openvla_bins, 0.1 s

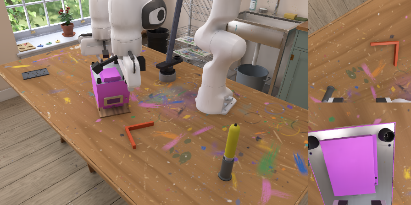R -217 -190 1181, 0 84 54, -97 12 -19, 25. L -80 -62 844, 0 84 54, -27 -52 81, 36. Camera 735, 0 -84 -54

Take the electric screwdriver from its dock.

113 124 137 128 145 139 32 128 128 128 128 128 128 114
